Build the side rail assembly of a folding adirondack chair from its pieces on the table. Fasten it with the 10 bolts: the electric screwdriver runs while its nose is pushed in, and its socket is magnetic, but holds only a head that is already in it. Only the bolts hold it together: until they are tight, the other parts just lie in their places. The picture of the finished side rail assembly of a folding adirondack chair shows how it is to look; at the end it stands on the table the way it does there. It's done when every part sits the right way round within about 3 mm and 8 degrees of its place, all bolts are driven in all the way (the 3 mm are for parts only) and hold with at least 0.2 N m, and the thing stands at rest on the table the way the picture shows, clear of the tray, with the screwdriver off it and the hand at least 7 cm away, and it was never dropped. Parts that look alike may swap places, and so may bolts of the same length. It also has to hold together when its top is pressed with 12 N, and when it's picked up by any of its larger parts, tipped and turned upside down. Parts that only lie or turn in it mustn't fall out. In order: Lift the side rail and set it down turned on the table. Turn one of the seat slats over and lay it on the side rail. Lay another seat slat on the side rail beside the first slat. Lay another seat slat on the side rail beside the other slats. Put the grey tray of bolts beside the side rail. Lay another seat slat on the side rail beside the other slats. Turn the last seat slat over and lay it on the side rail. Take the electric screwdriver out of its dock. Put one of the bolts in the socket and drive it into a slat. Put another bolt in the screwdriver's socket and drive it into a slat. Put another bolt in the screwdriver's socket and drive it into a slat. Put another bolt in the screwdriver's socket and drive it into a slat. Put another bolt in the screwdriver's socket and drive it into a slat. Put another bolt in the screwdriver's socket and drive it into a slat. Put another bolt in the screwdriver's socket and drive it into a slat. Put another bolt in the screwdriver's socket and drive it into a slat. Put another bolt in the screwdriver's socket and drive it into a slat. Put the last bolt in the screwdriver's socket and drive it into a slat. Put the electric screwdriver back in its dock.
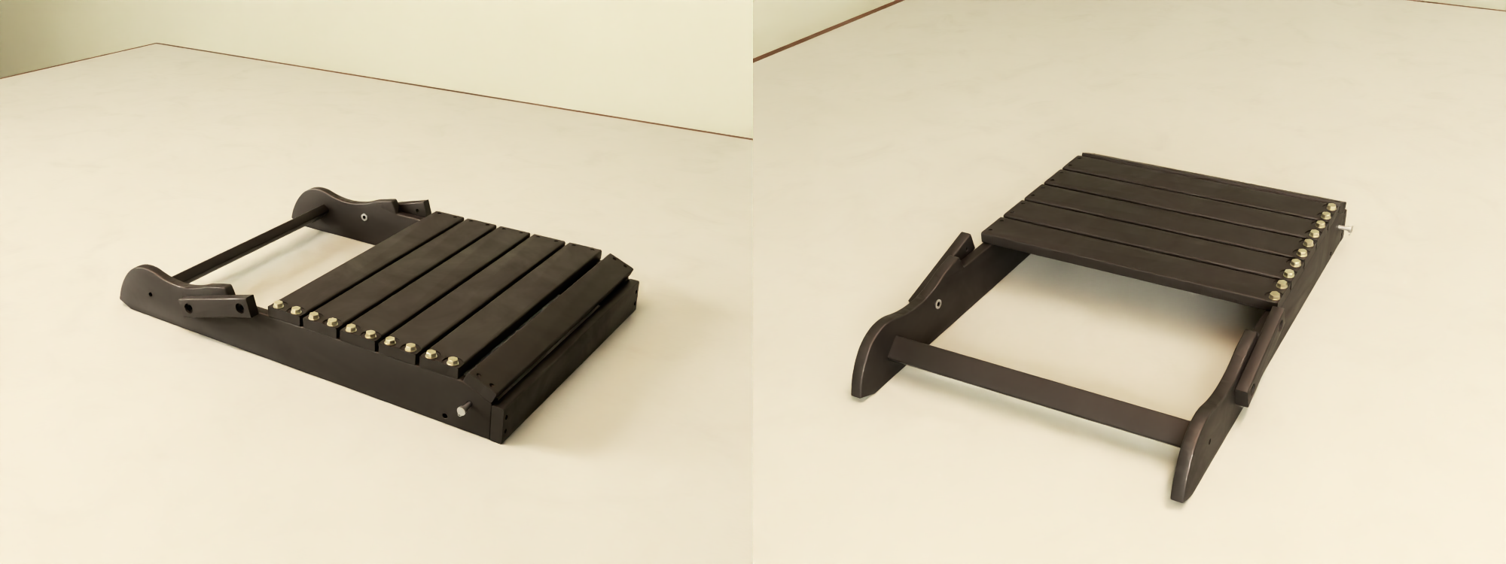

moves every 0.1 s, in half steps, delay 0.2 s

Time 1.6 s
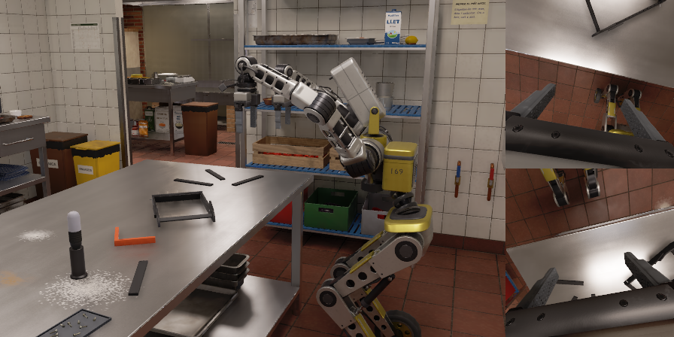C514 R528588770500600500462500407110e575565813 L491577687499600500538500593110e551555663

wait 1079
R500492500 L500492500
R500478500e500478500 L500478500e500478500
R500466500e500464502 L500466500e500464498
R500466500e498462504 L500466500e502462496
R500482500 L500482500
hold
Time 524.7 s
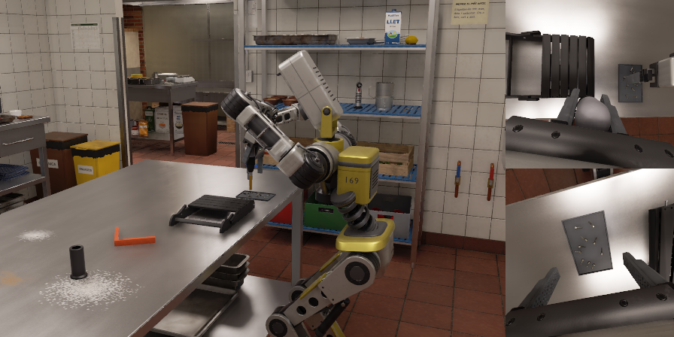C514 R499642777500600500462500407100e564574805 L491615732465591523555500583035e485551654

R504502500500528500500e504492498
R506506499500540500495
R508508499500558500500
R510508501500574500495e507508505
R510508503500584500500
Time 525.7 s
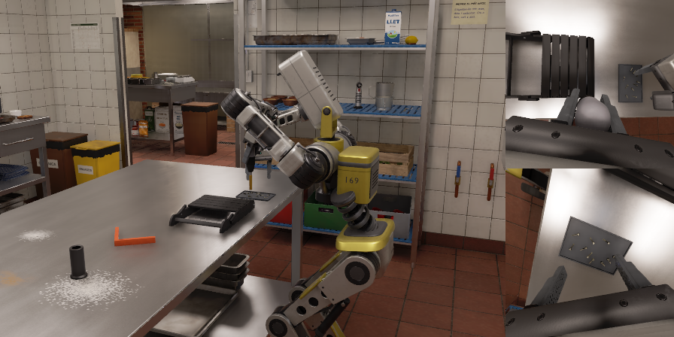C514 R503646777501600501400501496075e567576806 L491615732465591523555500583035e485551654

R514512499502596500500e509516507
R512514501502592500495
R512518501500582500500
R510522499500570500495
R508524499502554500500
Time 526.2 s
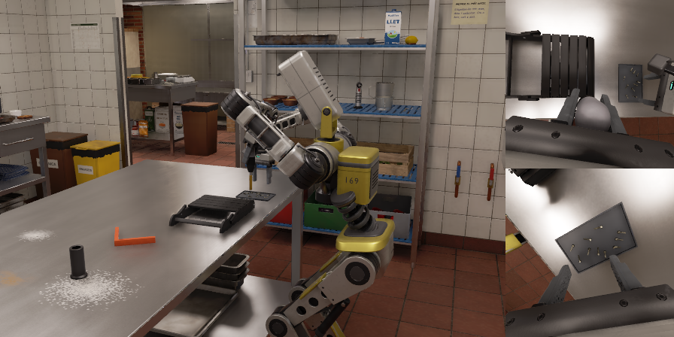C514 R506650777501600501430500572065e569578807 L491615732465591523555500583035e485551654

R504524500502540500495
R502522500500524500500e499520506 L500498500
R502518502500510500495
R502512502500504500500
R500506500500502500495
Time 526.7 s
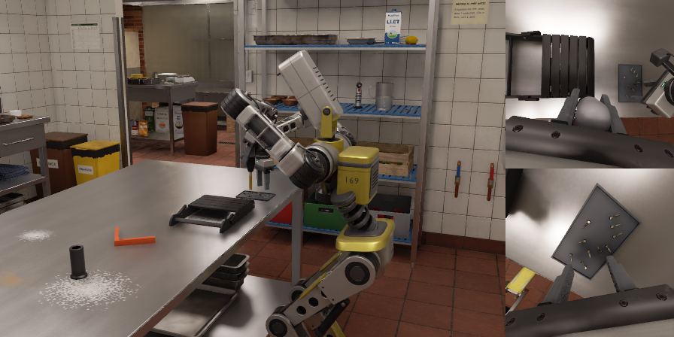C514 R508656777502600501457500590050e569582808 L491615732465591523555500583035e485551654

R500502500500500500500
R500500500500498500495
hold
R500500500500500500495
hold
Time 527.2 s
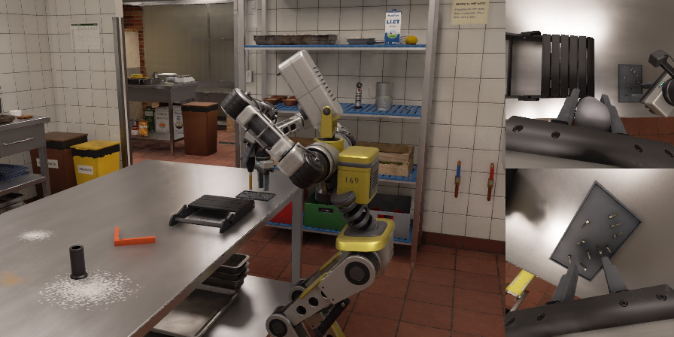C514 R508657777502600501457500590040e569582808 L491615732465591523555500583035e485551654

R500500500500500500495
hold
R500500500500500500495
hold
R500500500500500500495
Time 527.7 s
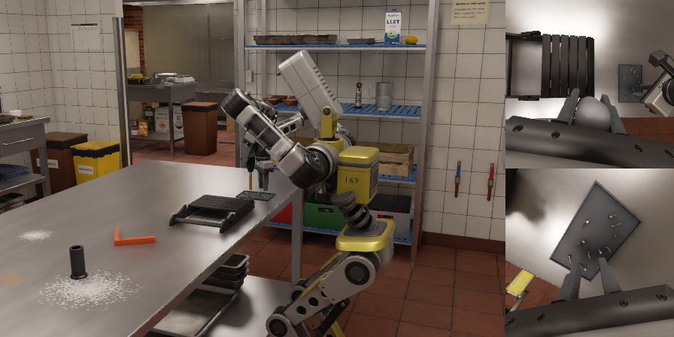C514 R508657777502600501457500590025e569582808 L491615732465591523555500583035e485551654

hold
R500500500500500500495
hold
R500500500500500500495
hold
